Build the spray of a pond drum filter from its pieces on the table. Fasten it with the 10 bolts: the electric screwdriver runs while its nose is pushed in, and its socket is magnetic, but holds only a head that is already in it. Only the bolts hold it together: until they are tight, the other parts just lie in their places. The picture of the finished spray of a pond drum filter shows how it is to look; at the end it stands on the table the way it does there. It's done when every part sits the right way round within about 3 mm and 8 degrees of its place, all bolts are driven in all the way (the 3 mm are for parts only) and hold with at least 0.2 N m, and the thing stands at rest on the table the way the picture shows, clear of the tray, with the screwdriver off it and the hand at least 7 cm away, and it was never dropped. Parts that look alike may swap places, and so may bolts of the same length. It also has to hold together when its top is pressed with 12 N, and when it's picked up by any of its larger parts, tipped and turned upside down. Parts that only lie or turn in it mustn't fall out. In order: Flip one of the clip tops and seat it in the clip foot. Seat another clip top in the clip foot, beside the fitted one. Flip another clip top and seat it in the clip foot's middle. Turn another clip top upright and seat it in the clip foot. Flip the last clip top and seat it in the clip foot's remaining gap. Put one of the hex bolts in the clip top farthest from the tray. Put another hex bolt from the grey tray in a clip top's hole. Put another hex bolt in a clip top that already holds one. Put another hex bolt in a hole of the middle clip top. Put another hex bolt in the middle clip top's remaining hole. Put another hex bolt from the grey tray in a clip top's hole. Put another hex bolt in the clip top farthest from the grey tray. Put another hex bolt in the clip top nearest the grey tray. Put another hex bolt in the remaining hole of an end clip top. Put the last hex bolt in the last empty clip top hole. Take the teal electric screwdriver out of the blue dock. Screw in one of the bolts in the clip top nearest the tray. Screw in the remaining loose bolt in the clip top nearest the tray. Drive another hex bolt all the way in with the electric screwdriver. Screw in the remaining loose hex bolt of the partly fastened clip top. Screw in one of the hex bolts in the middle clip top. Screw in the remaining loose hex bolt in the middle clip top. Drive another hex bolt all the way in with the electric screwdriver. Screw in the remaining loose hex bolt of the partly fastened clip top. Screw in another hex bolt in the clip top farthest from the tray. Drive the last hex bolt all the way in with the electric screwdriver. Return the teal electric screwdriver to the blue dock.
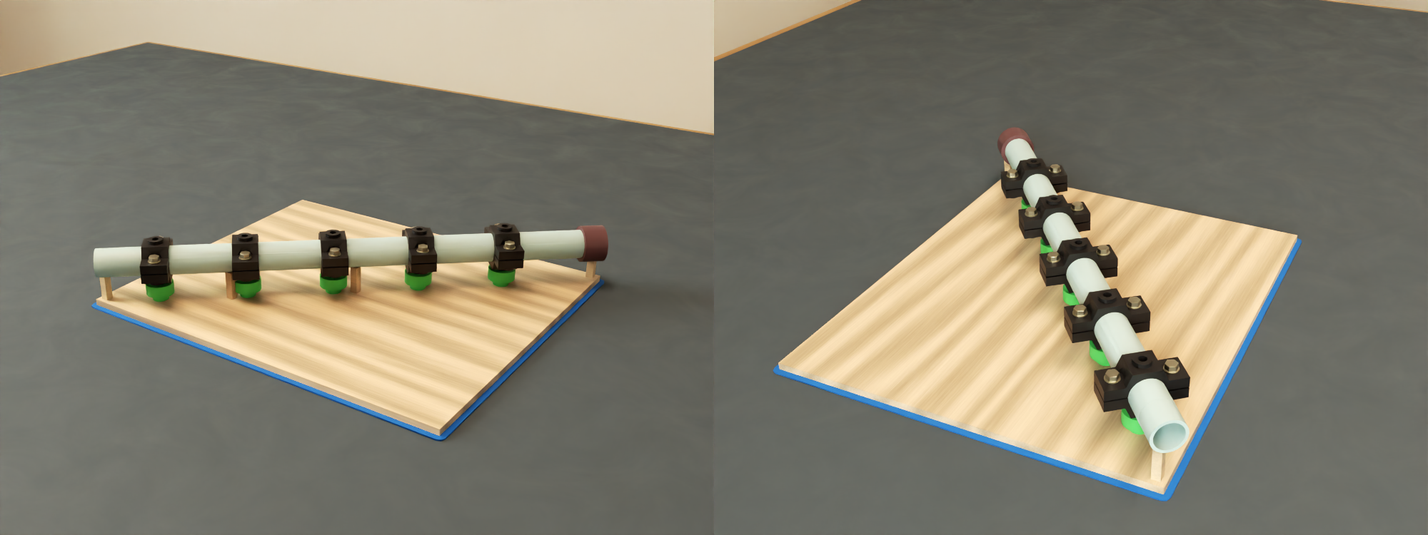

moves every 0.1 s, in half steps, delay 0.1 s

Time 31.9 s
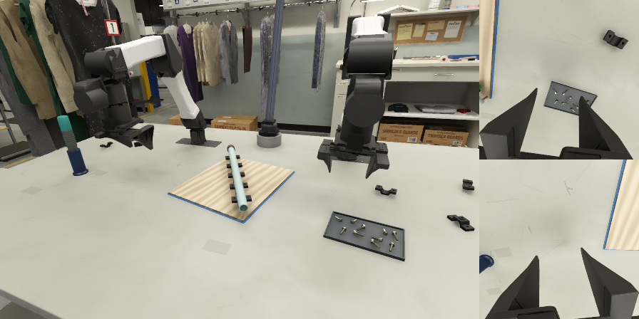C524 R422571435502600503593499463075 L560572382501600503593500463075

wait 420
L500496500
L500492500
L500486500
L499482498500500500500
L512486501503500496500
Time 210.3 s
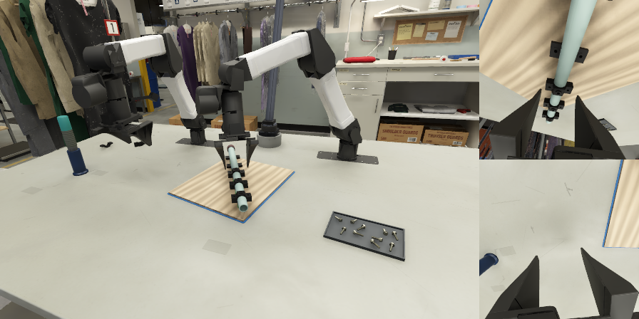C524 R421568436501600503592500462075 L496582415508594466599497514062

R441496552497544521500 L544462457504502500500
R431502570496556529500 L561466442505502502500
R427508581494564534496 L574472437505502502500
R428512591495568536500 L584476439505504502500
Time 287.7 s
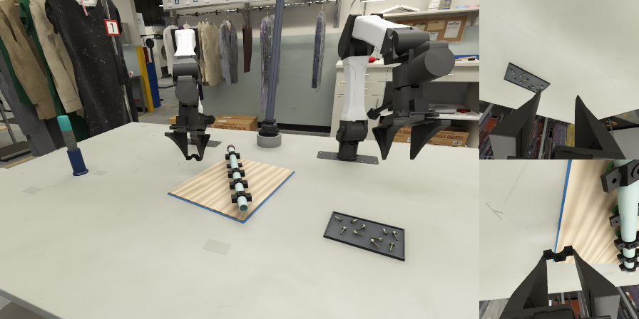C524 R466579433495593464597496477048 L591569389500593462600499498062

R599496493500464500500
R584498500500470500500
R572500502500476500500
R553504504500484500500
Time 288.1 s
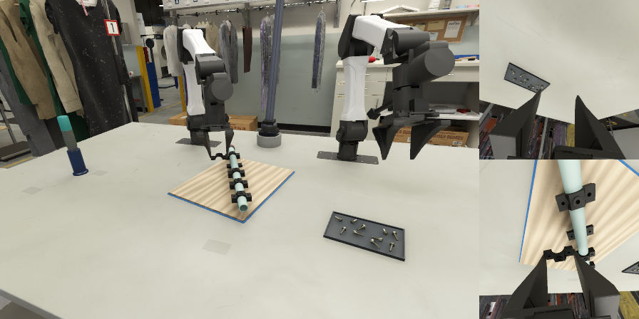C524 R486578431504593464600496501048 L591569389500593462600499498062

R538506506500490500500
R523510507
R513514505
R507514506503500501500
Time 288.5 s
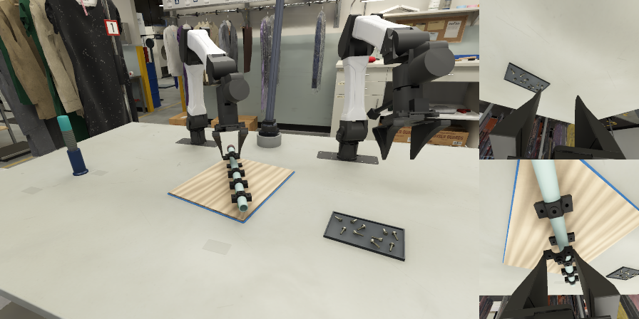C524 R494579432507593464600496509048 L591569389500593462600499498062

R504510505
hold
R502502499
hold
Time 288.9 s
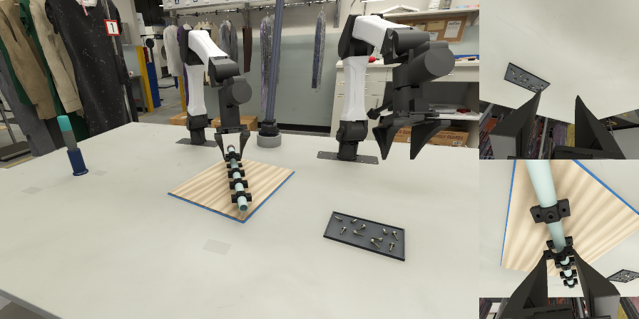C524 R495581433507593465599496509048 L591569389500593462600499498062

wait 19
R502502499
R503506501
R504508500
R505512502
R504512503
R502512504
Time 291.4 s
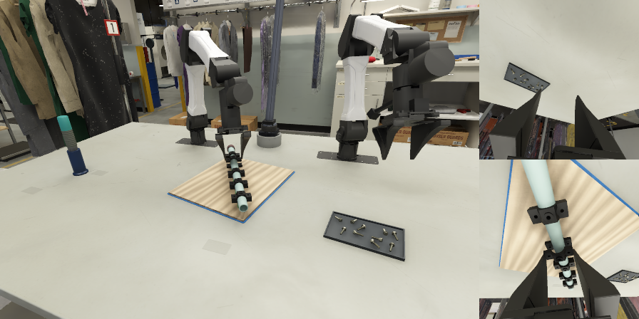C524 R495582433507593465599496509048 L591569389500593462600499498062

R501512502
R500512500
R500512500
R500510500498500501500
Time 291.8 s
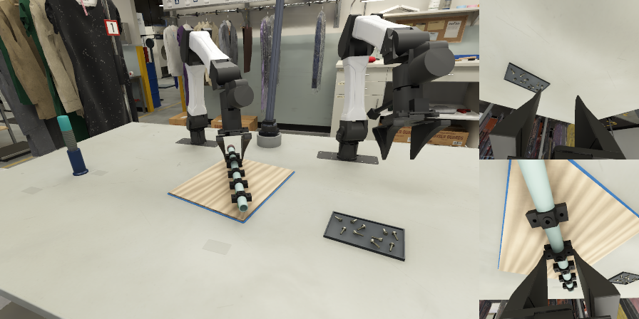C524 R496583433507593465599496509048 L591569389500593462600499498062

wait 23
R499500498
hold
R504500498
hold
R501500497500500500514
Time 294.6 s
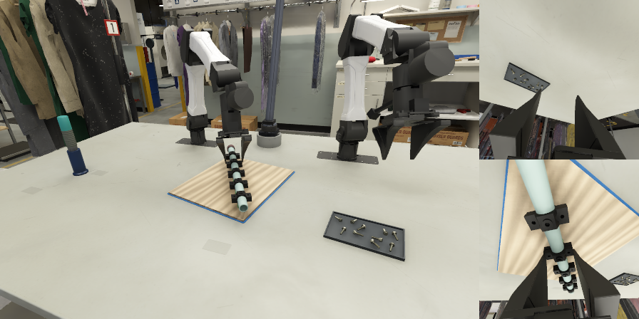C524 R496584433507593465599496509048 L591569389500593462600499498062

R501500497500500500513
hold
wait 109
R500498500 L500496500
R500490500 L500492500
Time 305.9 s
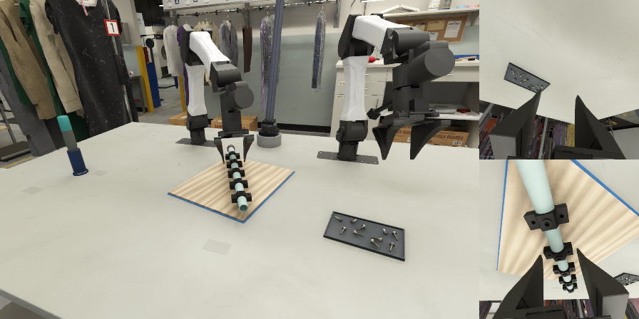C524 R496584433507593465599496509061 L591569389500593462600499498062

R502482499 L499486498500500500500
R502478499 L499480498
R500474500 L497480495502504499500
R489466496499502498500 L491482486507510497500
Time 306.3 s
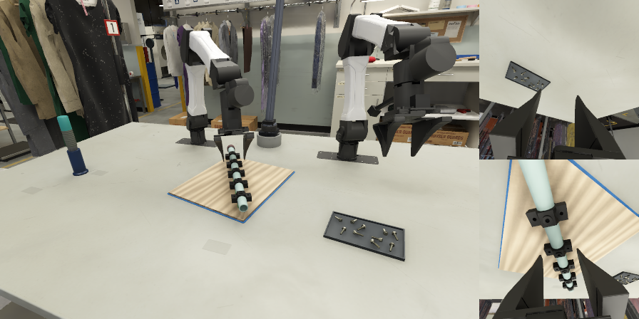C524 R495582433507593465600496509061 L591566389500593462600499497062

R476458491497504499500 L480488472514520491488
R448458484497510499500 L465498454521530488500
R421466482497516499500 L451512443529540486488
R398476486497520499500 L438530439534548484500
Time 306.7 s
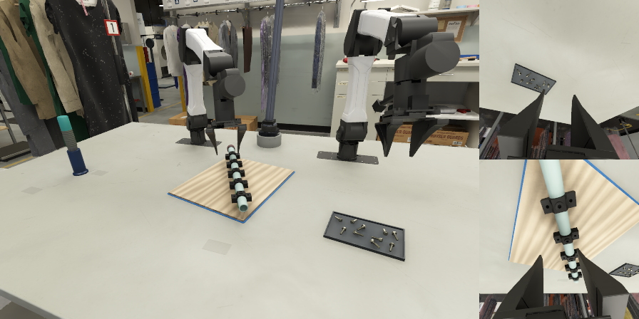C524 R488575431506593464600496504061 L586564383500596473598495481039

R387482494497522499500 L430544440535552481490
R381486501498524501500 L424558447535554481500
R380488508498524501500 L427564457534550482488
R380488517498524501500 L433566470530544484500
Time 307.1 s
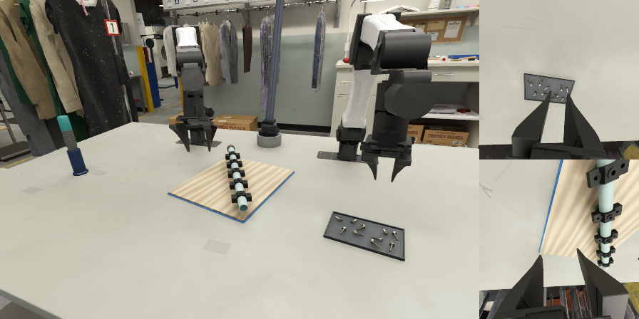C524 R466572429499592462599496488061 L573573371506600495585492447018

R382488527498524501500 L442562481526538485500
R387488533498526501500 L453556489521532488500
R388488544498526501500 L463548493516526492500
R390490554498526501500 L475538498513518494500
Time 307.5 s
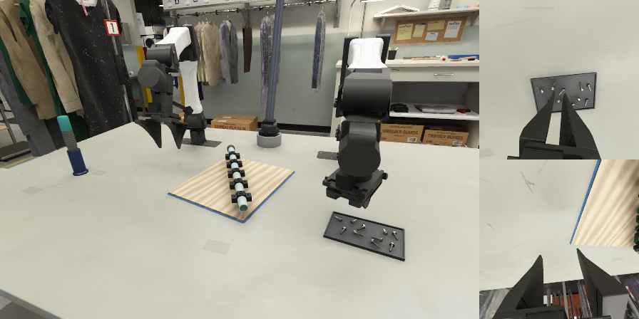C524 R442569433491592461596497471061 L562584367515598509569496427016

R395490563496526502500 L485530501509512496503
R402490568496528502500 L492526502
R411492573497528504500 L496520500504504498495
R423494571499526503500 L498512501502502499500
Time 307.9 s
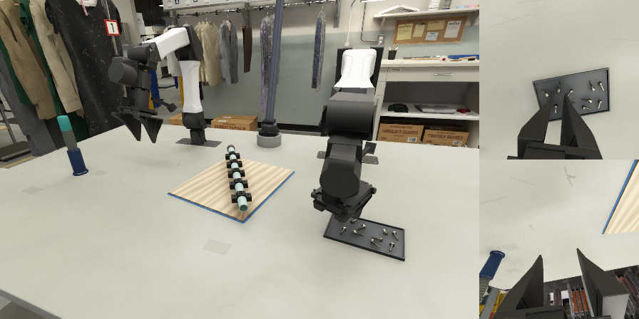C524 R423568444483591461590498456061 L560589367518598513564499423019

R435494568499522503500
R448496560499518503500
R462498551499516503500
R474498539498512501500 L500504500
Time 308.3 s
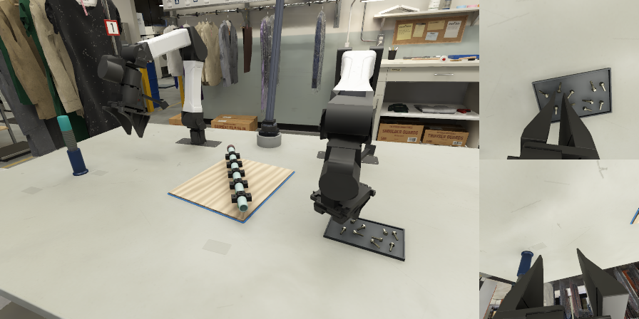C524 R407566458474590464581500441061 L560590367518597514563499423014

R480498529498508501500
R488498521498506501500
R493500514
R495500509500502500500
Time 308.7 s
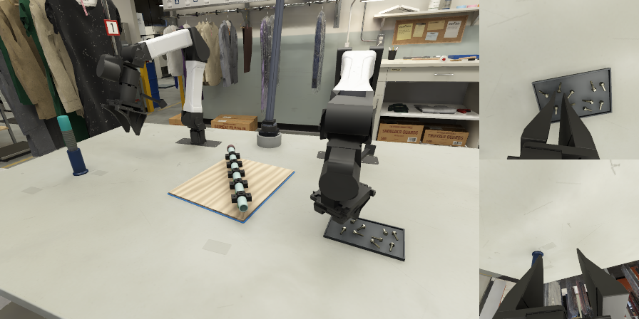C524 R404566463471589465577500436061 L560590367518597514563499423014

R496500506
hold
hold
R501500502
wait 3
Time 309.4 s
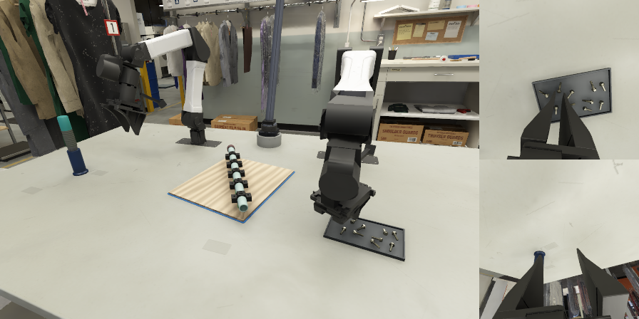C524 R403566464471589465577500436061 L560590367518597514563499423014

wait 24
L499508498501500497500
L497516499
L499520498501500497500
L501522502
L501520502502500499500
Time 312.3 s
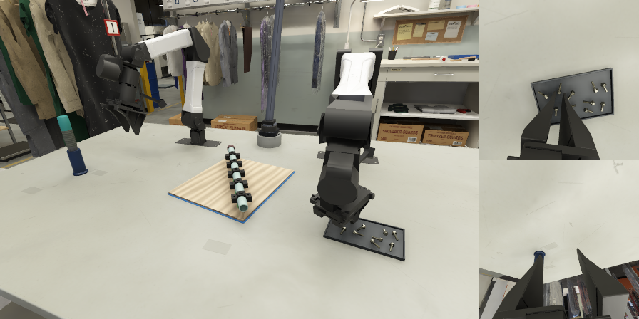C524 R403566464471589465577500436061 L560592367519597514563499423014

L502518504
L496512502
hold
L500508500502500499486
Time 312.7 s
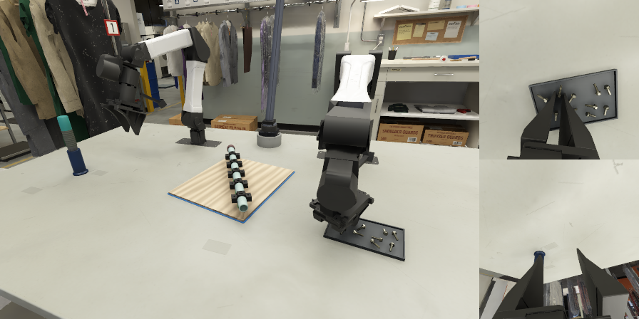C524 R403566464471589465577500436061 L560594367519597514563499423014

hold
hold
L498508501
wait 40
L498506501500500500500
L500496500
L501486502
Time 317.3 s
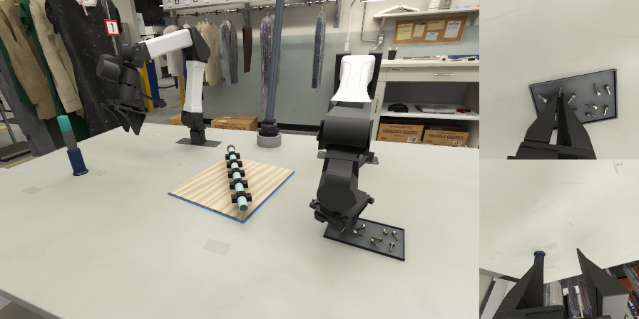C524 R403566464471589465577500436061 L560594367519597514563499423008

L498478501
L496476497496500502500
L481476498493502503500
L468476497488504508500
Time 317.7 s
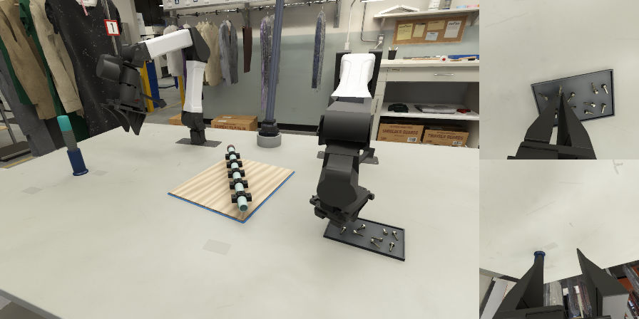C524 R403566464471589465577500436061 L560591368519597515563499422008

L445476501479506512500
L425474509472510515500
L408472521467512520500
L400470532467514524500
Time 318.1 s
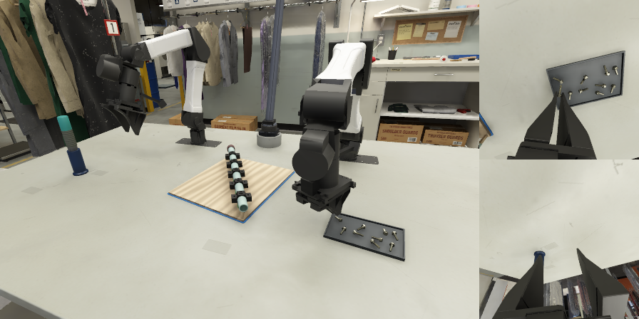C524 R403566464471589465577500436061 L548587368512599499559492420008

L400468540469514528500
L399466549470514530500
L406464558471514531500
L412462566473516532500
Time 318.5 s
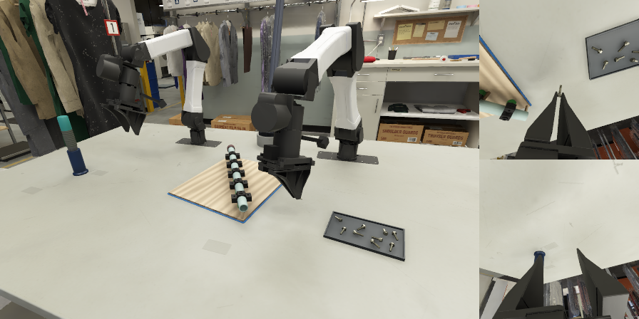C524 R403566464471589465577500436061 L527582376491597476553485417008

L419464571477516535500
L422468579479516536500
L428474587483516534500
L433480593486518535500
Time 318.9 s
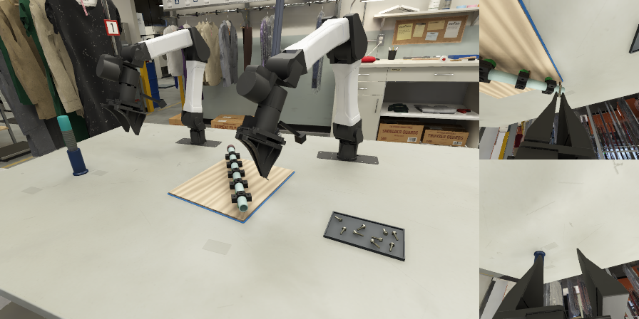C524 R403566464471589465577500436061 L511575390465586464547483414008

L442488598490518536500
L450494601494518534500
L459498605496520533500
L467500608497520532500
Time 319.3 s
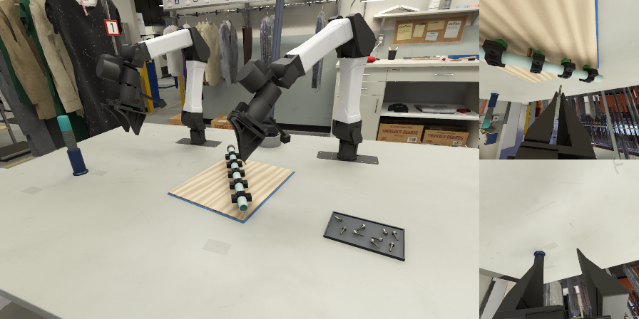C524 R403566464471589465577500436061 L499573409441573465539488409008

L477500615500520533500
L484500611502520532500
L495500606504520531500
L501504592504518527500
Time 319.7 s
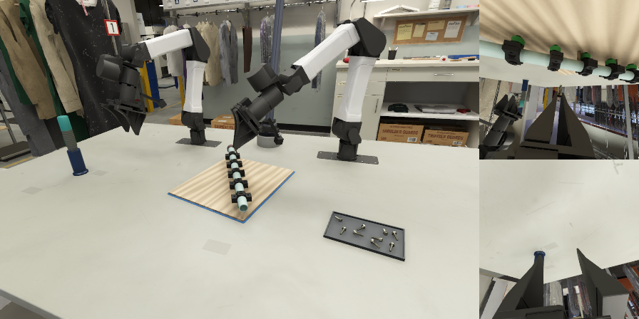C524 R403566464471589465577500436061 L494574432422557475527495404008

L504510575504514522500
L505516557503510516500
L507524539
L505528524500502504500
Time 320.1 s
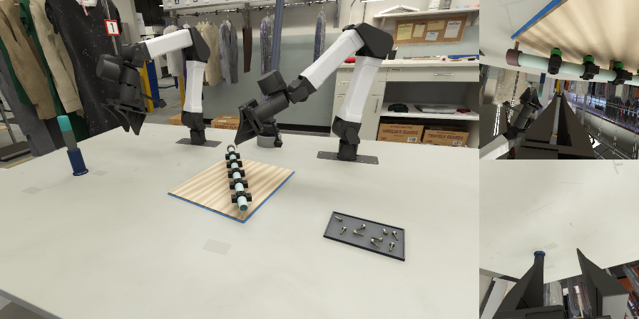C524 R403566464471589465577500436061 L494576445413547484519501402008

L501522513
L501518506
L502512504
L502512504
